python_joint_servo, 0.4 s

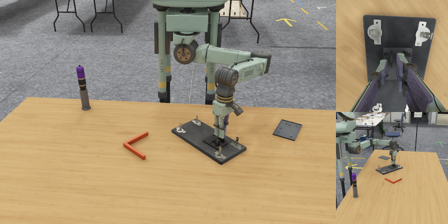R joints -79 87 82 114 -91 -98 98, 644 170 73, 0 0 -100, 73 -68 0, 17. Torso joints 616. Base. Camera 1743 63 788, -86 -9 -50, -10 100 -1
arm.servo_j([-1.373, 1.526, 1.425, 1.986, -1.586, -1.719, 1.714])
arm.gripper.move(0.017)
torso.move(0.616)
base.move(0.000, 0.000, 0.000)

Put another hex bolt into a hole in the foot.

arm.servo_j([-1.365, 1.671, 1.359, 1.949, -1.743, -1.727, 1.717])
torso.move(0.608)
